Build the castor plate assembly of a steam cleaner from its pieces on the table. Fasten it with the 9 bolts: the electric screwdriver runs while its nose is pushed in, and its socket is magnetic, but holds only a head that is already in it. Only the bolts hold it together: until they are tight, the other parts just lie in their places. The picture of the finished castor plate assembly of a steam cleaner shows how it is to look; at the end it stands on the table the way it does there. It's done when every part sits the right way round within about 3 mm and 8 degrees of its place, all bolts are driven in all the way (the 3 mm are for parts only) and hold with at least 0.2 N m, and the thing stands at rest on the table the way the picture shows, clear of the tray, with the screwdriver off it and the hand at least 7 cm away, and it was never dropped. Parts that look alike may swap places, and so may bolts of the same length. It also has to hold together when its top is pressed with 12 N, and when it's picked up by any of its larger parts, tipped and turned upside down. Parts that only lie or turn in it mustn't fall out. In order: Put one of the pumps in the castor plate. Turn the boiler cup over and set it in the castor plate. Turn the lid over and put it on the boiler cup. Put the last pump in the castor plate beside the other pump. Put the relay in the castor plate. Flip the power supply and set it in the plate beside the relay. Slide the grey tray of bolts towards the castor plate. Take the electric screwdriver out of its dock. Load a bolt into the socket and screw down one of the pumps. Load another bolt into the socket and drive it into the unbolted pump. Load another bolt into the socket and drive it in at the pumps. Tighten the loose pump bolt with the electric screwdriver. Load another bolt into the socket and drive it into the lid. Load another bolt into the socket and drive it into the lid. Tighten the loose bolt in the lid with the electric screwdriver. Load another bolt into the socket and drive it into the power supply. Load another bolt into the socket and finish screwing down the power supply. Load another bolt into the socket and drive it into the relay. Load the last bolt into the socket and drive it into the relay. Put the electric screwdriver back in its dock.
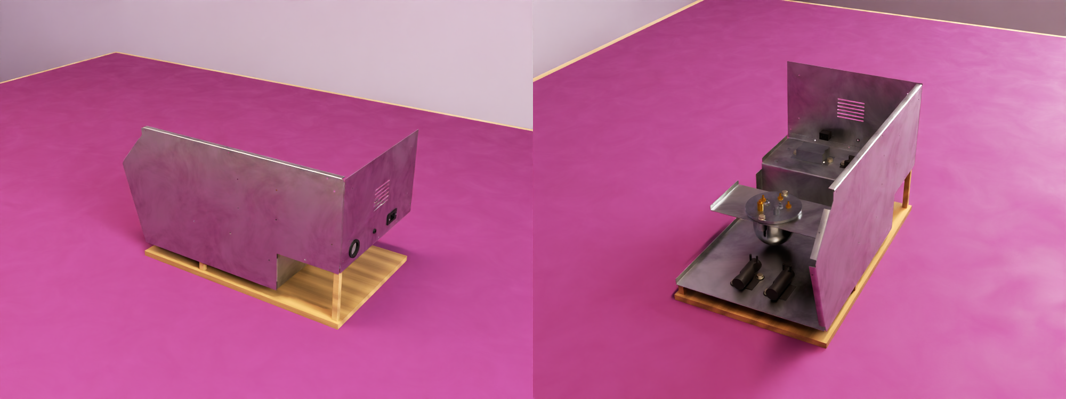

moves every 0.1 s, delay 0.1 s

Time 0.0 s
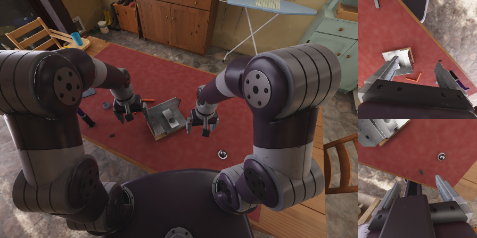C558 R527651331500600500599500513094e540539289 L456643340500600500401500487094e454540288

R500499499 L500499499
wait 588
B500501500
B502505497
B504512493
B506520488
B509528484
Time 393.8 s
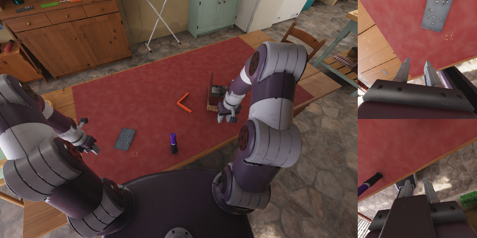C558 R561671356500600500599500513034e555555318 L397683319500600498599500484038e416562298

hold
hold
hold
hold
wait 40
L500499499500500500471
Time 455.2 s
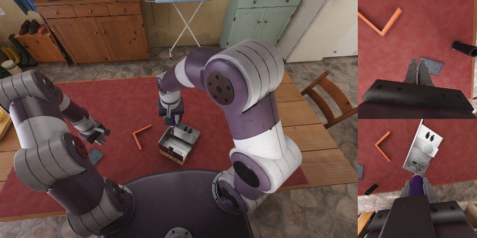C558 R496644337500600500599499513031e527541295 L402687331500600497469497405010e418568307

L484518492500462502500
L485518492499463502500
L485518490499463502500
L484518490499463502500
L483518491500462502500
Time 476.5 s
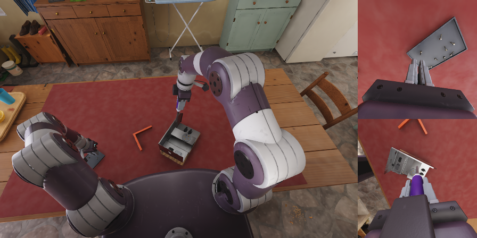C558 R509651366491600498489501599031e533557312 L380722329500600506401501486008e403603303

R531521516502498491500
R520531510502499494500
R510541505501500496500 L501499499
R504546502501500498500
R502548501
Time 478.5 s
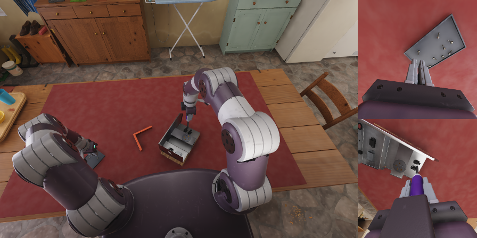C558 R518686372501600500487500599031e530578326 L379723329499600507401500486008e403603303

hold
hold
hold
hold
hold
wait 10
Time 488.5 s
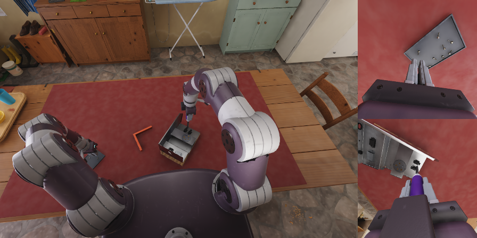C558 R518686372501600500487500599031e530578326 L379723329499600507401500486008e403603303

hold
hold
hold
hold
hold
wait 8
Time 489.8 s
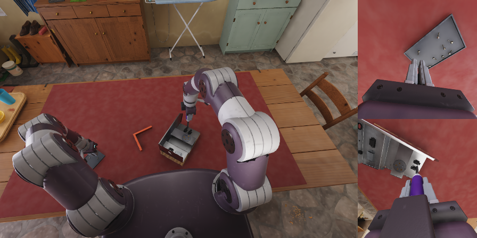C558 R518686372501600500487500599031e530578326 L379723329499600507401500486008e403603303

hold
hold
hold
hold
hold
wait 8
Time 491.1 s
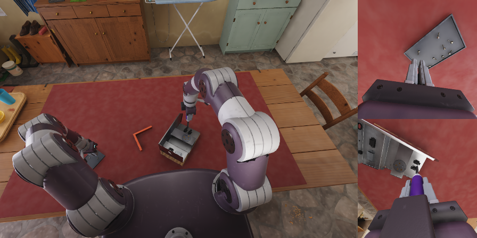C558 R518686372501600500487500599031e530578326 L379723329499600507401500486008e403603303

hold
hold
hold
hold
hold
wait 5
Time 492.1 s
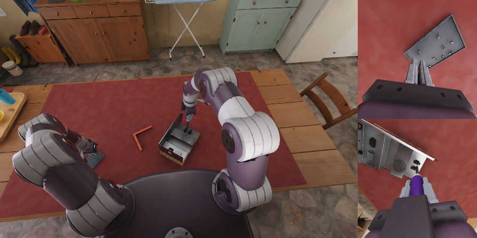C558 R518686372501600500487500599031e530578326 L379723329499600507401500486008e403603303

hold
hold
hold
hold
hold
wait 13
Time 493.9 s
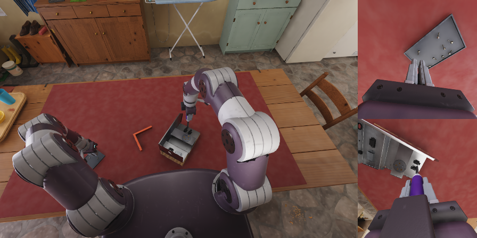C558 R518686372501600500487500599031e530578326 L379723329499600507401500486008e403603303

hold
hold
hold
hold
hold
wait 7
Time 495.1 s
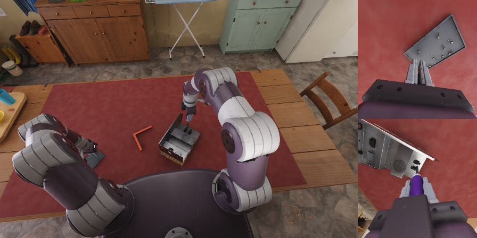C558 R518686372501600501487500599031e530578326 L379723329499600507401500486008e403603303

hold
hold
hold
hold
hold
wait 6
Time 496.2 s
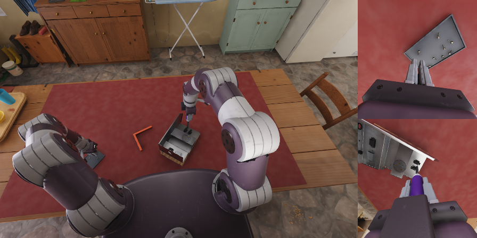C558 R518686372501600500487500599031e530578326 L379723329499600507401500486008e403603303

hold
hold
hold
hold
hold
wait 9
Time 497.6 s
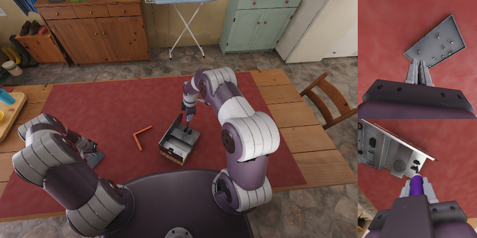C558 R518686372501600500487500599031e530578326 L379723329499600507401500486008e403603303

hold
hold
hold
hold
hold
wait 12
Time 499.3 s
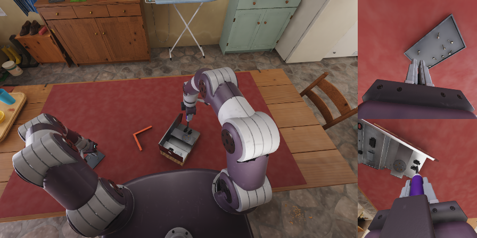C558 R518686372501600500487500599031e530578326 L379723329499600507401500486008e403603303

hold
hold
hold
hold
hold
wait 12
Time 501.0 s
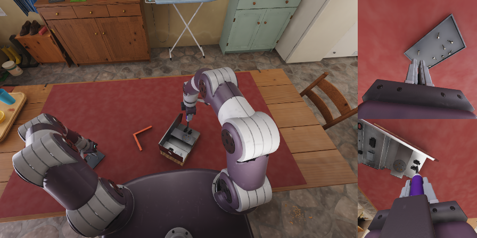C558 R518686372501600500487500599031e530578326 L379723329499600507401500486008e403603303

hold
hold
hold
hold
hold
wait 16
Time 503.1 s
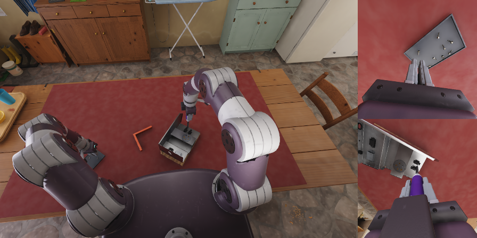C558 R518686372501600500487500599031e530578326 L379723329499600507401500486008e403603303

hold
hold
hold
hold
hold
hold
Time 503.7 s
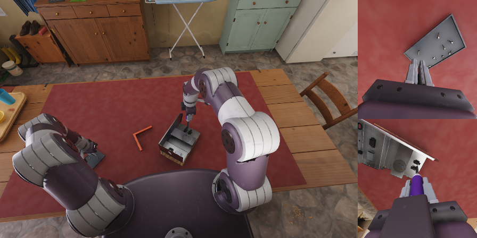C558 R518686372501600500487500599031e530578326 L379723329499600507401500486008e403603303

hold
hold
hold
hold
hold
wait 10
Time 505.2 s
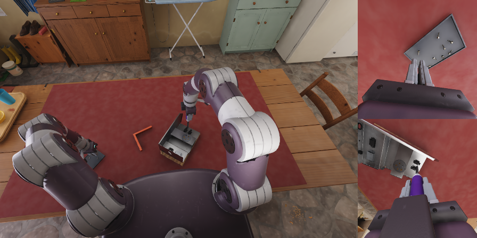C558 R518686372501600500487500599031e530578326 L379723329499600507401500486008e403603303

hold
hold
hold
hold
hold
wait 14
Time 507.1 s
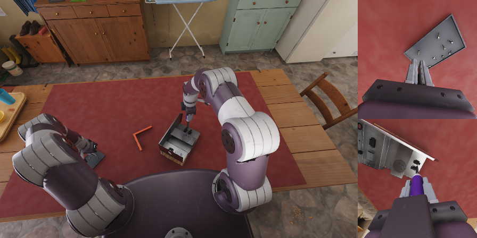C558 R518686372501600500487500599031e530578326 L379723329499600507401500486008e403603303

hold
hold
hold
hold
hold
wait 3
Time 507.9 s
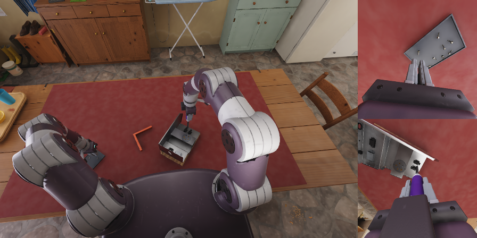C558 R518686372501600500487500599031e530578326 L379723329499600507401500486008e403603303

hold
hold
hold
hold
hold
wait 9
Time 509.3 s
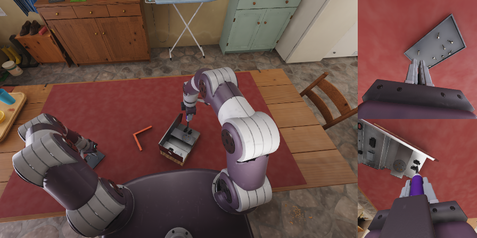C558 R518686372501600500487500599031e530578326 L379723329499600507401500486008e403603303

hold
hold
hold
hold
hold
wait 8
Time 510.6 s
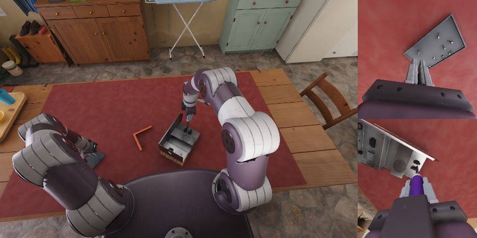C558 R518686372501600500487500599031e530578326 L379723329499600507401500486008e403603303

hold
hold
hold
hold
hold
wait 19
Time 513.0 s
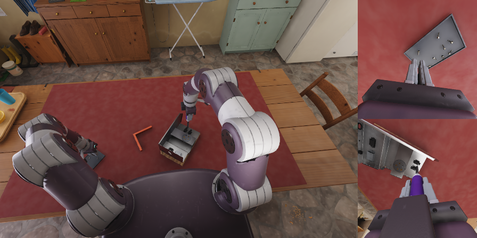C558 R518686372501600500487500599031e530578326 L379723329499600507401500486008e403603303

hold
hold
hold
hold
hold
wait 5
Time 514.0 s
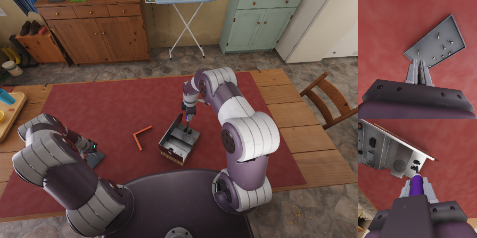C558 R518686372501600500487500599031e530578326 L379723329499600507401500486008e403603303

hold
hold
hold
hold
hold
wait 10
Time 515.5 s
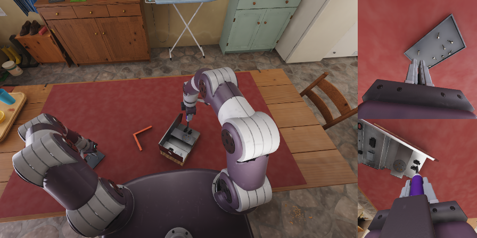C558 R518686372501600500487500599031e530578326 L379723329499600507401500486008e403603303

hold
hold
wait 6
R501500499 L501500499
R501502500 L501504498500499500500
R500505501 L501508497500498500500
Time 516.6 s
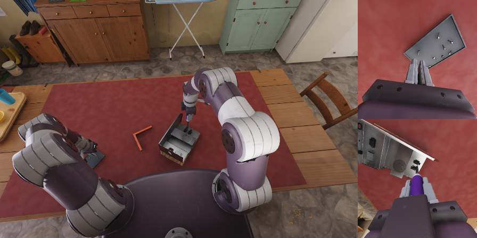C558 R518687372501600500487500599031e530579326 L379723329499600507401500486008e403604303

R500507501 L501513496500497500500
R501508500 L502515496500496500500
R501507500 L502513498
R501506499 L501509499
R501503499 L501505500
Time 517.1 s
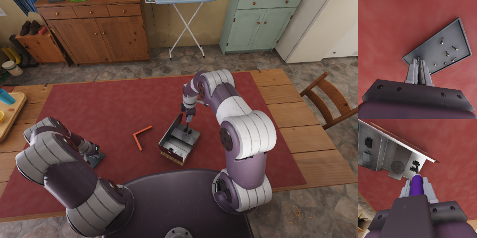C558 R518691372501600500487500599031e530582328 L380730328499600506402500481008e402610303

R501502499 L500502500
R501501499
hold
R501499499
L501499499500500500503
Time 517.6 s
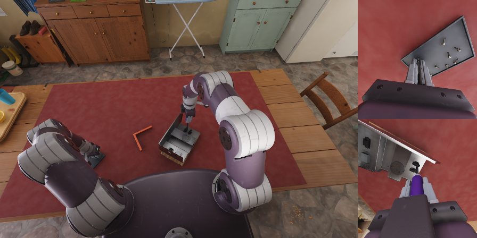C558 R518693372501600501487500599031e529583328 L379731328499600507402500481008e402611303

L501499499500500500503
L501499499500500500496
hold
hold
L501500499
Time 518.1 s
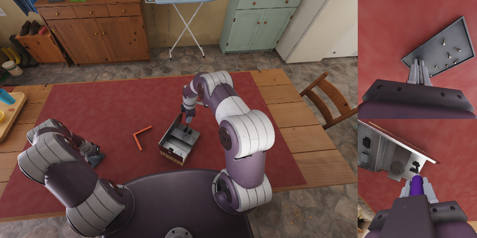C558 R518693372501600501487500599031e529583328 L379731328499600506402500481003e402611303

hold
L501501499
L501501499500500500495
hold
hold
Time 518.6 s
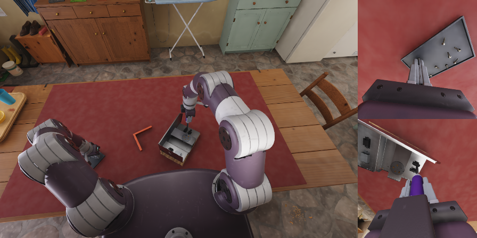C558 R518693373501600501487500599031e529583328 L379732328499600506402500481002e402611303

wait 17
R500499499
R499499499
hold
R500498498
R501499498
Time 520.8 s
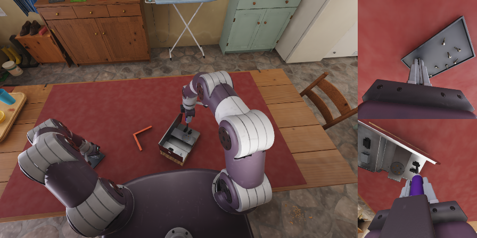C558 R517693372501600501487500599031e529583328 L379732328499600506402500481002e402611303

R502499498
hold
R502498500
hold
R501499501
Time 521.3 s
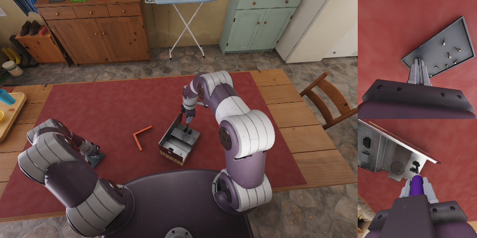C558 R518693372501600500487500599031e529583328 L379732328499600506402500481002e402611303

R499499500
hold
R499498499
R499498498
R500499497
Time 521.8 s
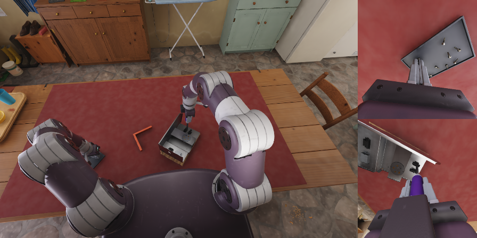C558 R517693372501600501487500599031e529583328 L379732328499600506402500481002e402611303

hold
R503499499
hold
R502499500
R501499501
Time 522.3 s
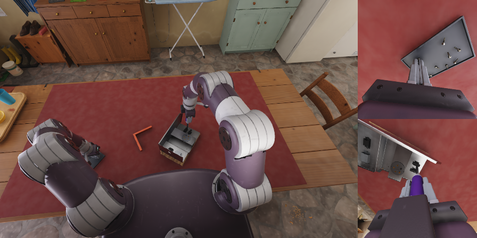C558 R518693372501600501487500599031e529583328 L379732328499600506402500481002e402611303

R500499501
R499499501
R499499499
R499499498
R500499497
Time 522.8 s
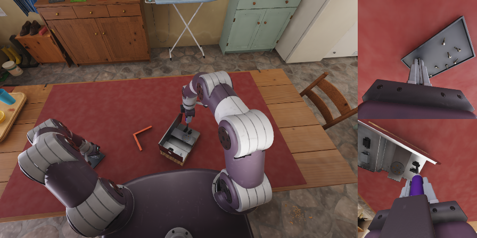C558 R517693372502600501487500599031e529583329 L379732328499600506402500481002e402611304

R501500498
R502501499
R501502500
R501503500
hold
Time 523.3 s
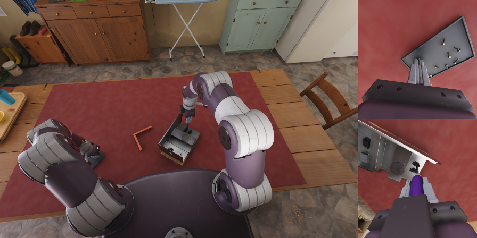C558 R517694373501600500487500599031e529584329 L379732328499600506402500481002e402611304

hold
R500502499
hold
hold
hold
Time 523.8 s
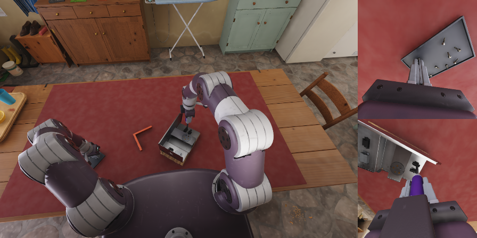C558 R517694373502600500487500599031e529584329 L379732329499600506402500481002e402612304

hold
hold
R500502499
R500503500
hold
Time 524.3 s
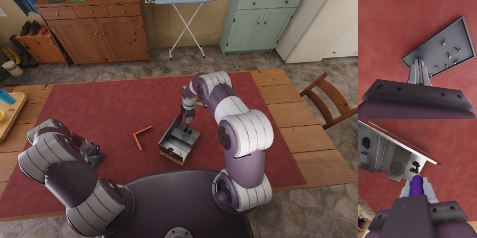C558 R517694373502600500487500599031e529584329 L379732329499600506402500481002e402611304

hold
hold
hold
hold
R501503499
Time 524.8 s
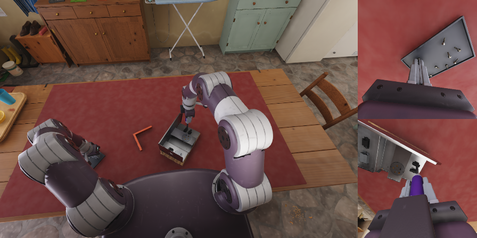C558 R517694373502600500487500599031e529584329 L379732329499600506402500481002e402611304

hold
hold
hold
hold
hold
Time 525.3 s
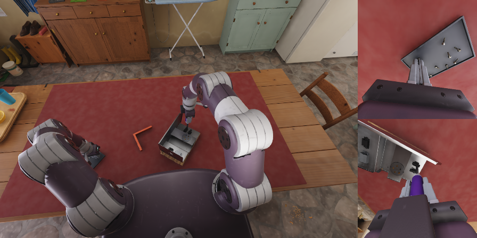C558 R517694373502600500487500599031e529584329 L379732329499600506402500481002e402611304

hold
R501503499
hold
hold
R500503499
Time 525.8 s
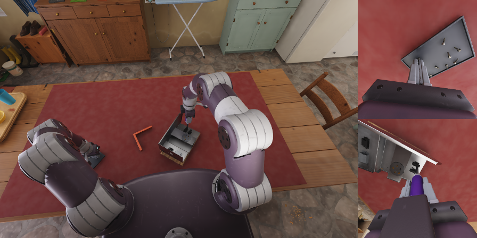C558 R517694373501600500487500599031e529584329 L379732329499600506402500481002e402611304

hold
hold
hold
hold
R501503499
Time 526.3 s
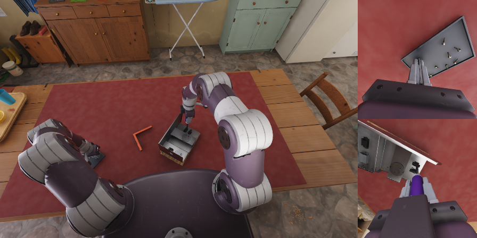C558 R517695373502600500487500599031e529585329 L379732329499600506402500481002e402611304

hold
hold
hold
hold
hold
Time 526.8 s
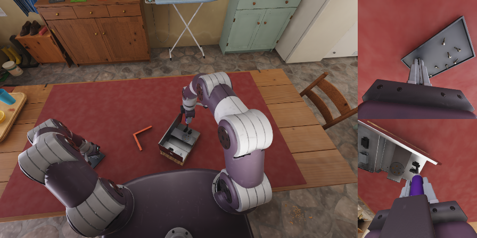C558 R517695373501600500487500599031e529585330 L379732329499600506402500481002e402611304

hold
hold
hold
hold
hold
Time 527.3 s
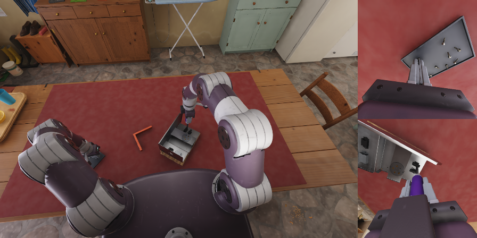C558 R517695373501600500487500599031e529585329 L379732329499600506402500481002e402611304

R500502499
hold
hold
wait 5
R500501499
R500499499500499501500
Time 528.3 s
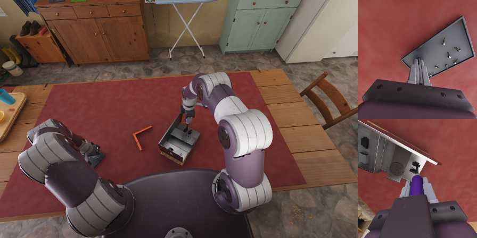C558 R517695373502600500487500599031e529585329 L379732328499600506402500481002e402611304

R500498499500498501500
R500499499500498501500
R500499499500498501500
hold
R500498499500499501500
